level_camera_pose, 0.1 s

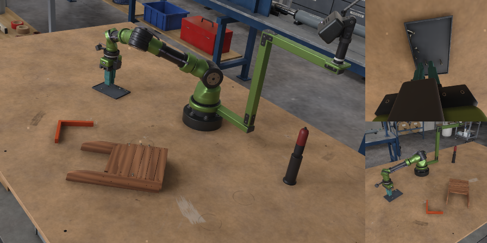R -229 904 1826, -3 100 3, -53 0 -85, 14. Camera 1696, 6 51 86, 99 -11 0
R443726707497600503447500415014

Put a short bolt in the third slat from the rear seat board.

R440729708496600503447500415014
